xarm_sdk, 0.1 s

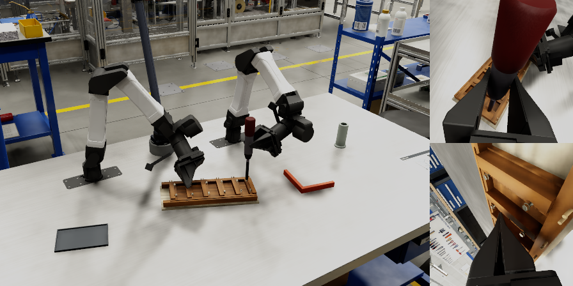R 326 -61 44, 81 6 -58, -58 12 -80, 0. L 381 144 179, 5 -93 -37, -100 -6 -1, 29. Camera 1417 -640 873, -75 47 -48, 52 85 2
right.set_servo_cartesian([326.5, -61.0, 44.3, -125.8, 7.5, -91.1])
right.set_gripper_position(0)
left.set_servo_cartesian([381.4, 143.6, 178.6, -178.7, -68.4, -88.1])
left.set_gripper_position(331)

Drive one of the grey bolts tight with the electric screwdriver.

right.set_servo_cartesian([326.5, -61.1, 44.2, -125.9, 7.5, -91.0])
left.set_servo_cartesian([380.8, 143.5, 178.6, -178.2, -68.4, -88.1])
left.set_gripper_position(218)
